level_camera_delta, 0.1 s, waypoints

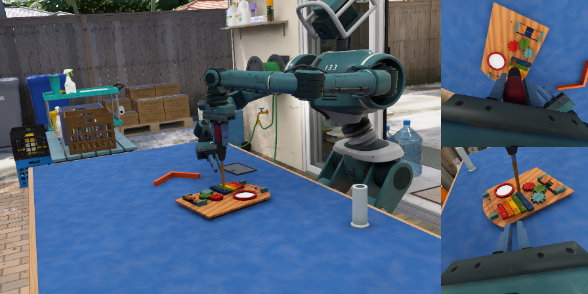R -39 452 1568, 26 56 -79, -95 0 -31, 12. L -22 319 1424, 0 100 0, -68 0 73, 34. Base. Camera 520, -2 23 97, 100 7 0

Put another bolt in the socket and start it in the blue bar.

R500501500 L501503500500499500466 B500499500
